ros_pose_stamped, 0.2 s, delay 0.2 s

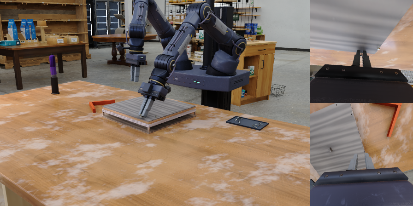R 544 -59 147, 9 -1 -100, -28 -96 -2, 21. L 734 168 67, 57 -3 -82, 5 100 0, 7. Base. Camera 1568 932 431, -74 -62 -27, -64 76 0
right_pose: {position: {x: 0.5436, y: -0.0594, z: 0.1469}, orientation: {x: -0.989, y: 0.141, z: -0.047, w: 0.003}}
right_gripper: {position: 0.0214}
left_pose: {position: {x: 0.7339, y: 0.1678, z: 0.0669}, orientation: {x: 0.024, y: 0.954, z: -0.009, w: 0.299}}
left_gripper: {position: 0.0069}
base: {forward: 0.0000, left: 0.0000, turn_left: 0.000}

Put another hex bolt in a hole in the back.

right_pose: {position: {x: 0.5438, y: -0.0596, z: 0.1468}, orientation: {x: -0.989, y: 0.141, z: -0.047, w: 0.002}}
left_pose: {position: {x: 0.7350, y: 0.1679, z: 0.0661}, orientation: {x: 0.025, y: 0.988, z: -0.004, w: 0.155}}
left_gripper: {position: 0.0219}
